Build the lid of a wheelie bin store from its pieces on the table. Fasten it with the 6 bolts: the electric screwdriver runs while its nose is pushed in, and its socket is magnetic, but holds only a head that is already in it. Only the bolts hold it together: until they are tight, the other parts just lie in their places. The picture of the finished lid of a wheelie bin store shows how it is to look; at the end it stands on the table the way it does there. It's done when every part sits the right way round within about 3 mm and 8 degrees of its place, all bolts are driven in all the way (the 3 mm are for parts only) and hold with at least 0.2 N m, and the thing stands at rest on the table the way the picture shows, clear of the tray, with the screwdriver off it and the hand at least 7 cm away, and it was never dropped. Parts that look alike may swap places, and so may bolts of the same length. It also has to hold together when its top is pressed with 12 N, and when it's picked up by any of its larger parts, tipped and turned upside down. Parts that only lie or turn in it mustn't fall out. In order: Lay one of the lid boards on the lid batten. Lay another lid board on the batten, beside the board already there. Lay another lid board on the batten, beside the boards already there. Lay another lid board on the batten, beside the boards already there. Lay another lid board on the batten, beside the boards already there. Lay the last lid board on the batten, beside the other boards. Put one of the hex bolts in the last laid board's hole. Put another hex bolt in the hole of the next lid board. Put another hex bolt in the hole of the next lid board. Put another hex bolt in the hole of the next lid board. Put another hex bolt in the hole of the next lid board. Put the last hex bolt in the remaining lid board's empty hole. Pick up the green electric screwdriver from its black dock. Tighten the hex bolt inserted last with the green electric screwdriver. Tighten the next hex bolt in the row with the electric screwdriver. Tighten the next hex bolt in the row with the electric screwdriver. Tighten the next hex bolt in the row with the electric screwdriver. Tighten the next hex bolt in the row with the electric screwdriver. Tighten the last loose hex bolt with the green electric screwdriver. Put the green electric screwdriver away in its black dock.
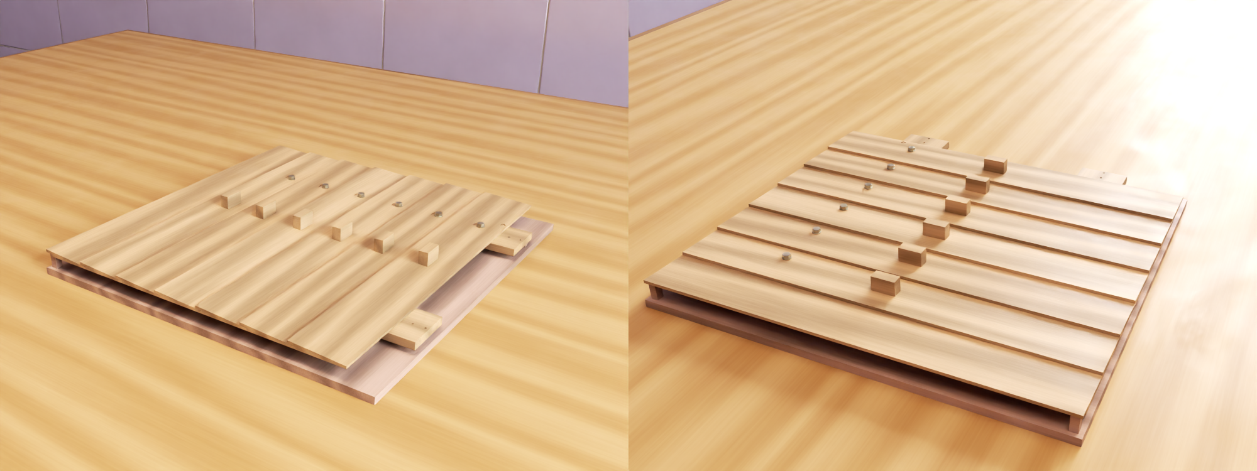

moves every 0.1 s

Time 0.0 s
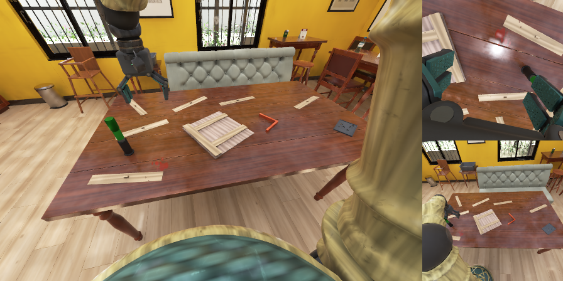C544 R442557365500600500402500482112e521455287

hold
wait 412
R498503498500497500500
R494509495500494500460
R486520490500486500460
R478530485500478500460
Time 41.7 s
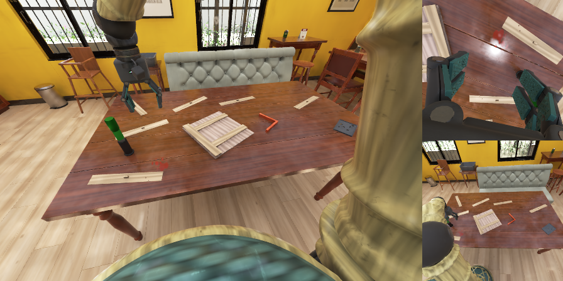C544 R438561363500600500404500471084e520456289

R475537481500474500460
R474541479500472500460
R473541477500471500472
R473541477500471501500
R474540476500472501500
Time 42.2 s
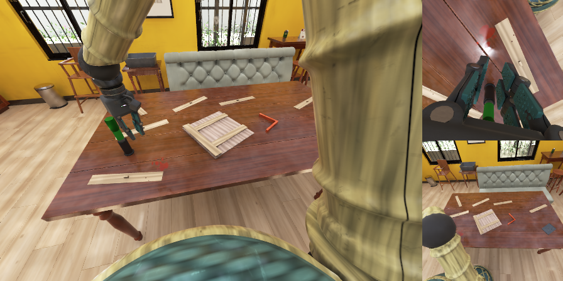C544 R423585351501600500436500424024e513463300

R475539477500472501500
R475539478500471500500
R475541478500471500500e479523525
R475543479500472501500
R476543479500473501500
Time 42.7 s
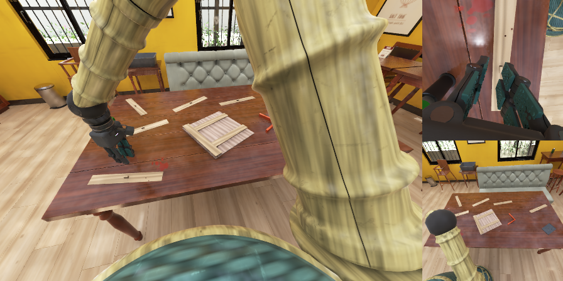C544 R409608339501600500484500401024e501474312

R480543482500478501500
R486541487500484500500e481526520
R493533494500491500500e491525523
R498521499
R500510500500500501500
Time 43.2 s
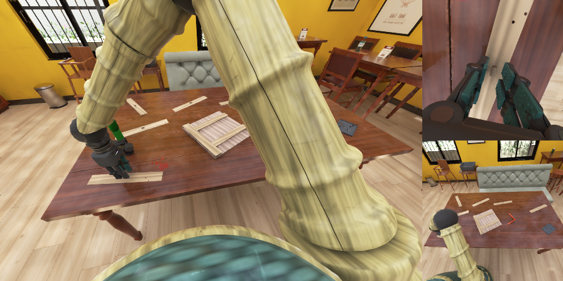C544 R404624335501600500505500400024e493486322

hold
R500500500
hold
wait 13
R500501500
R499504499
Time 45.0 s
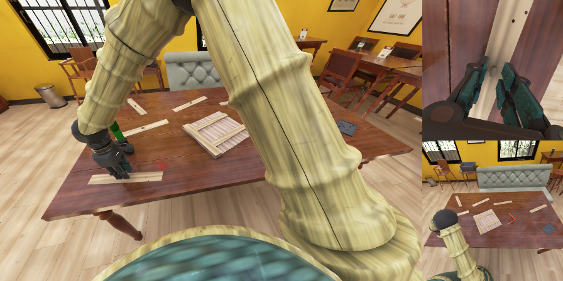C544 R404625335500600500504500400024e492487322

R499508499
R499510500
R500510500
R500506500
hold
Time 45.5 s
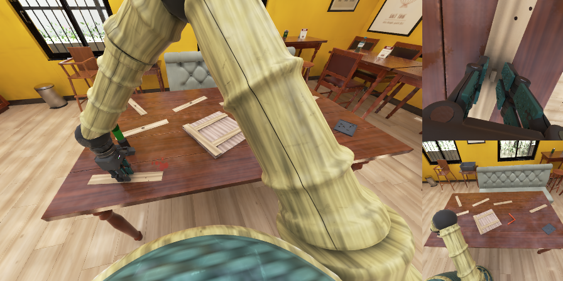C544 R403629335500600500504500400024e490489322

R500500500500500500476
hold
hold
hold
hold
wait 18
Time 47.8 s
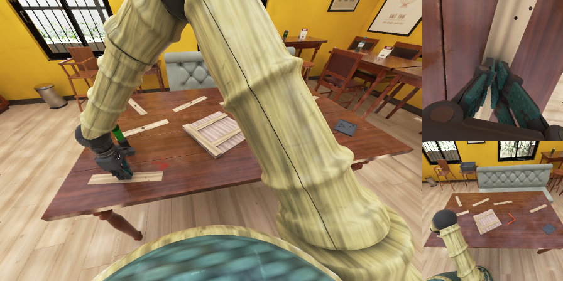C544 R403629335500600500504500400007e490489323

R500496500
R499489499
R500479500500499500500
R502469501500498500500e519488500
R511467507500492500500
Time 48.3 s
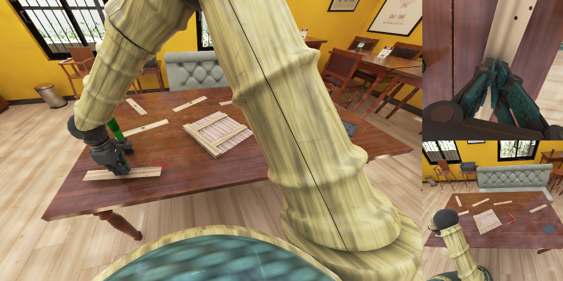C544 R404621335500600500506500400007e495485322

R523475517500484500500
R532486526499477500500
R538495531499472500500
R541499533500469499500
R543500533500469499500
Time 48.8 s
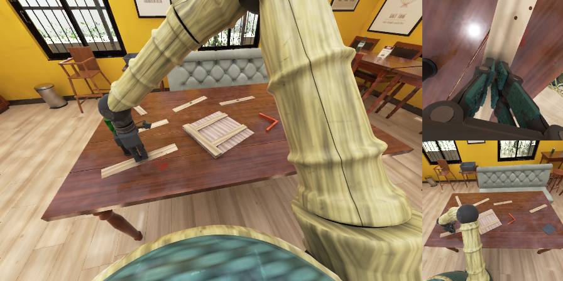C544 R423613350500600500553500415007e518486335

R543500533500469500500e553517529
R543501533500468500500
R542501533501469500500
R541499533501469499500e550520520
R542499533500468499500
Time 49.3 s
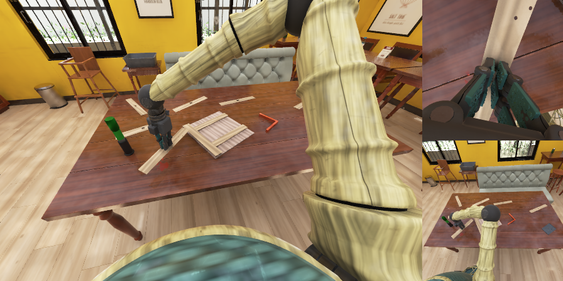C544 R447614368500600500592500460007e548496348

R544500534500468500500
R543500533500469500500
R543500531501469499500e547521507
R542501532501469499500
R542500532500469500500
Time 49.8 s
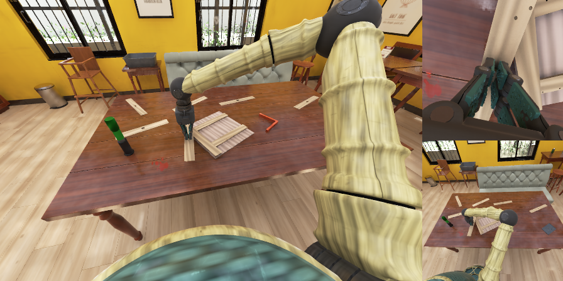C544 R470614385500600500599500517007e574508352

R541499533500468500500
R539498533500469500500e537522501
R534504529500473499500
R526512523501480499500
R515517514501488499500
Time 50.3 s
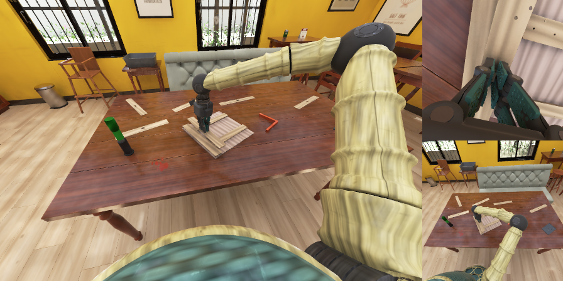C544 R489617400500600499580500560007e592519353

R506517505
R501512500500499500500
hold
hold
hold
hold
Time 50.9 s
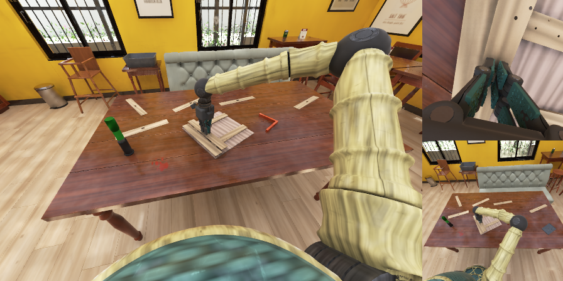C544 R490621400500600499578500562007e592521354

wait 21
R500501499
R500503499501500500500e502503501
R500505499
R500506499501500500500
R500505500
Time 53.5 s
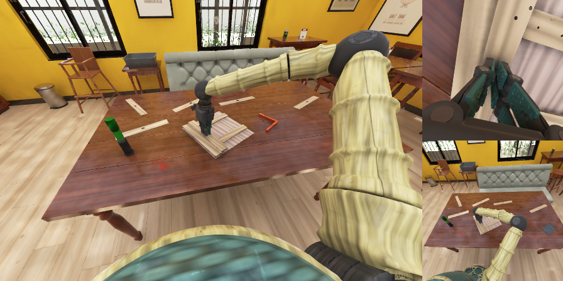C544 R490623400500600500578500562007e592523354

R500503500
R500503500
R500503499500499500500
hold
R499501500
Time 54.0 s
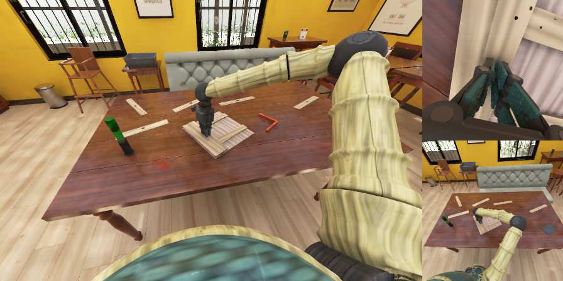C544 R490625400500600501578499563007e592523355

hold
R500501499
R500501499500501500500
R499501499
hold
R499501499500499500500
hold
R500502500
R500502500500500500500
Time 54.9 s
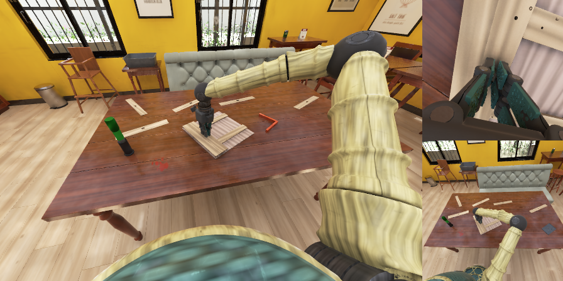C544 R489625400500600501578499563007e592523355

hold
hold
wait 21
R500501500500500500515
R500500500
R499499499
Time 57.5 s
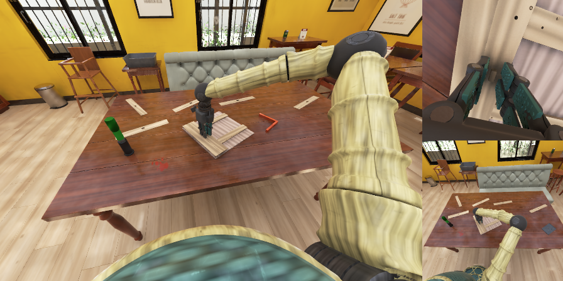C544 R489625399500600501578499563022e592523355

R499498499
hold
hold
hold
hold
hold
R500500500
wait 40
R500498500
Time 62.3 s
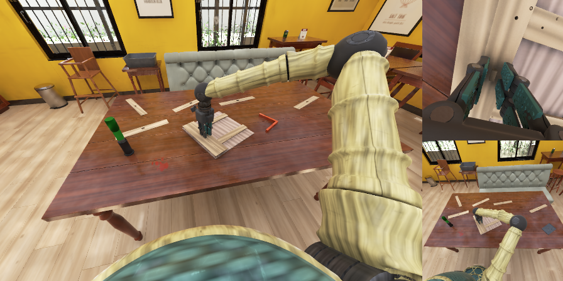C544 R489625399500600501578499563022e592523355

R500493500
R499485500500501500500
R495474501500502500500e500491496
R489468503500505500500
R476476505500512500500
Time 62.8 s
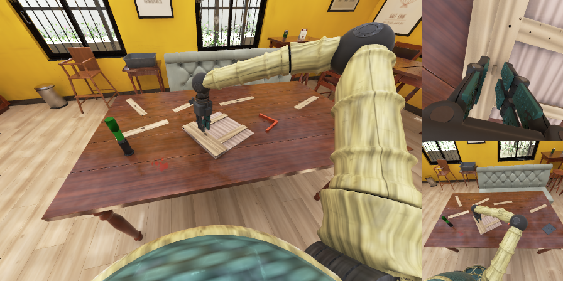C544 R487615400500600501580500560022e591519353

R462487507500519500505e462490507
R451497509500524499500
R447502510500526500497
R446502511500527500500e444499509
R447502511500527500500
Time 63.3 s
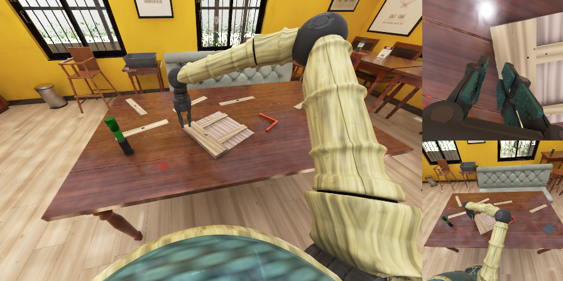C544 R462612406501600500598499520025e565515358

R448503511500527501500
R448502510501526501500e447502503
R447501510501527500500
R446501510501527500500
R446502510501527501500e445511498
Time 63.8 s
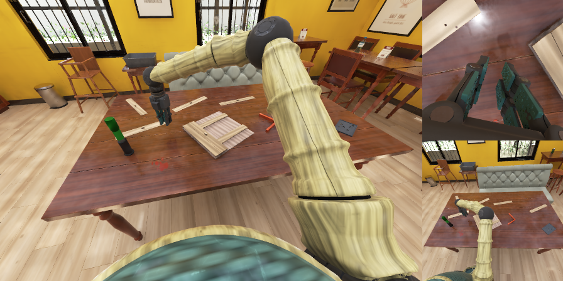C544 R431613412501600499594499465024e534517359

R447503511501527501500
R448504512501526501500
R446504511501526500500
R446503510501527500500e443524491
R449504510501526501500
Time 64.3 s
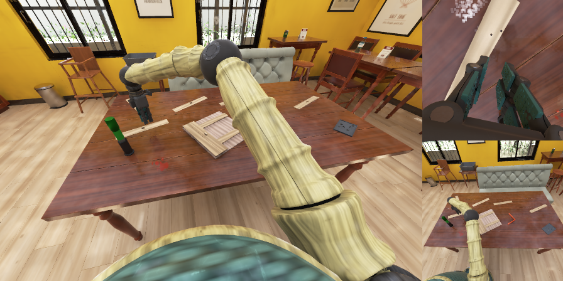C544 R402615418501600499566499425024e503527356

R461513510501521501500
R474522507501514500500
R488522505501507500500
R496517502
R501509501
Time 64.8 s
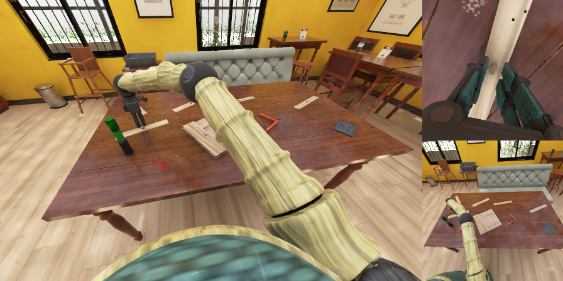C544 R392624421501600499551499414024e488539354

hold
hold
hold
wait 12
R500501500
R500505499
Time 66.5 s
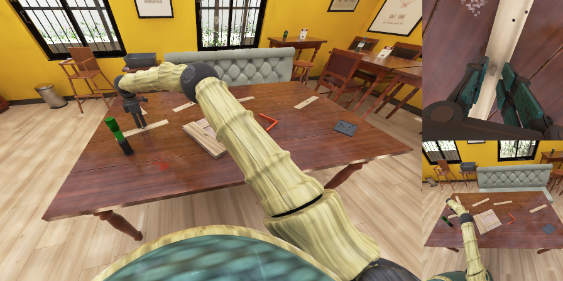C544 R393625421500600500551500414024e488540354

R500509499
R500511499
R500510500
R500506499
R500502499
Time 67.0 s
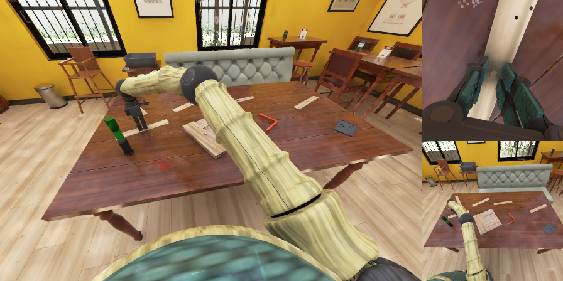C544 R393629421501600500551499414024e488542354

R500500500
R500500500500500500476
hold
hold
hold
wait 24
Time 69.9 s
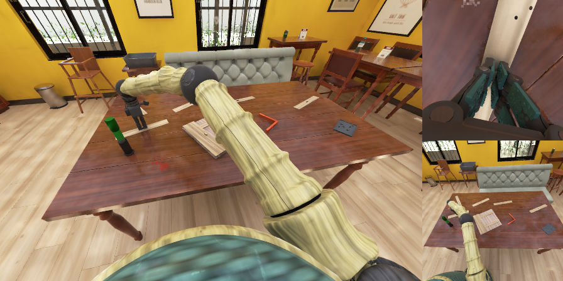C544 R393629421501600500551499414007e488542355

R500495500
R500489500
R502479500
R505470500500499500500
R515469499500494500500e521478503
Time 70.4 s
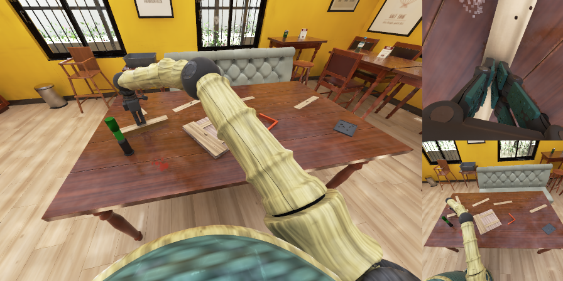C544 R394619421500600500553500415007e490537354

R529475496500487500500
R541485494500481500500
R548494492499478500500
R551499492499476500500
R553500494499475500500e556486510
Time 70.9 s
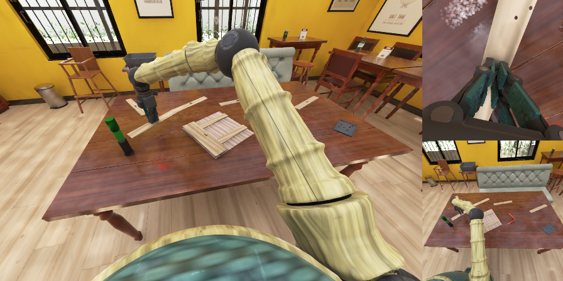C544 R418614417500600501581501441007e514522358

R553499494499475500500
R553500493499475499500
R553500493499475499500e554494505
R553500494499476499500
R554500494499476499500
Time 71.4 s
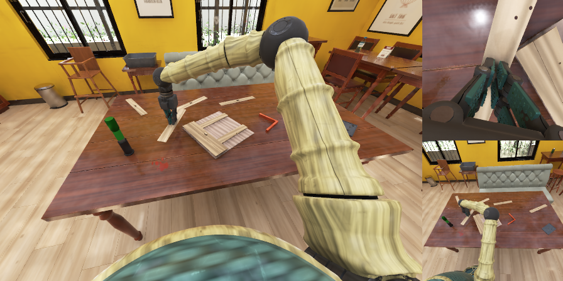C544 R446614413500600500599500483007e544517360

R554500493499475499500e555500499
R553500493500475499500
R553500495500475500500
R553499494499475500500e554504494
R553499493499476499500
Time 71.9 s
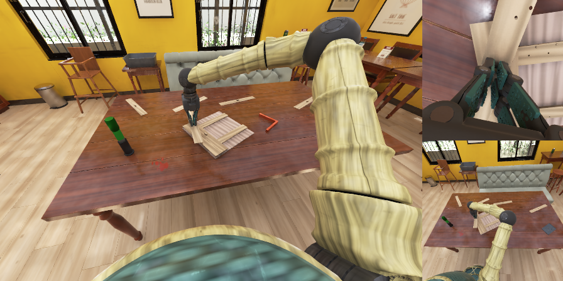C544 R475614409500600500595500530007e573517357

R552500493499476499500e551507490
R552500492499476499500
R544505493500479499500
R531513495500485499500e529512494
R517518497500491499500
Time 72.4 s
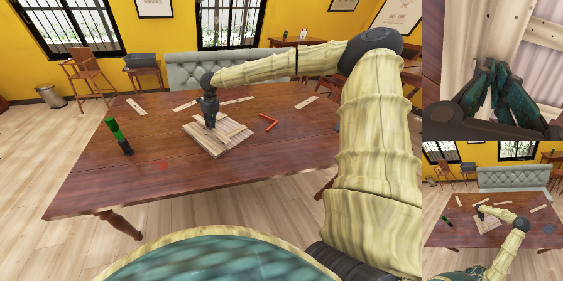C544 R497617406500600500579500562007e597521352

R506517500
R501510500
R499504500
hold
R500500500
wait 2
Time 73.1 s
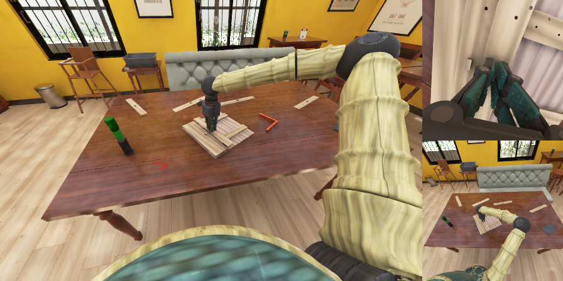C544 R498621406501600500578499563007e598523352

hold
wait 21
R500502500
R499504500
R499506500
R500506500
